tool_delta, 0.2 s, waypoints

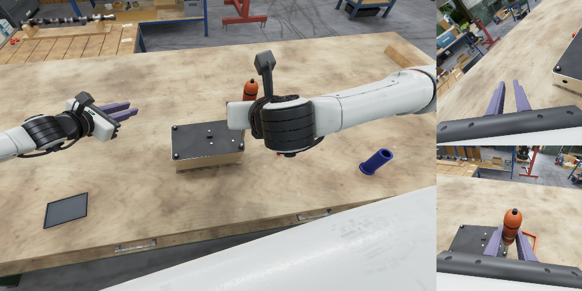R 73 351 370, -6 62 78, 100 0 7, 32. L -288 454 469, 29 51 81, 81 32 -49, 22. Base. Head -16 55. Camera 1358, 0 82 58, 100 0 0

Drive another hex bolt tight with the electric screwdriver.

R495500504501500499468 L500499499499499499500 B500500500 E500500
